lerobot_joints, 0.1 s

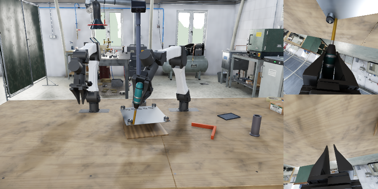R joints -5 -16 115 60 90 0, 305 -323 139, 37 -3 -93, 9 100 0, 18. L joints 36 24 70 36 90 14, 489 -23 196, 62 -44 -65, 43 88 -19, 33. Camera 1451 -45 502, -96 4 -27, 4 100 0
{"right_j1.pos": -5.5, "right_j2.pos": -16.2, "right_j3.pos": 114.6, "right_j4.pos": 60.2, "right_j5.pos": 89.8, "right_j6.pos": -0.2, "right_grip.pos": 24, "left_j1.pos": 35.8, "left_j2.pos": 24.4, "left_j3.pos": 70.1, "left_j4.pos": 35.8, "left_j5.pos": 90.1, "left_j6.pos": 14.5, "left_grip.pos": 44}

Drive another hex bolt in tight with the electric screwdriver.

{"right_j1.pos": -5.5, "right_j2.pos": -16.2, "right_j3.pos": 114.6, "right_j4.pos": 60.2, "right_j5.pos": 89.8, "right_j6.pos": -0.2, "right_grip.pos": 24, "left_j1.pos": 35.8, "left_j2.pos": 24.4, "left_j3.pos": 69.8, "left_j4.pos": 36.1, "left_j5.pos": 90.1, "left_j6.pos": 14.5, "left_grip.pos": 30}
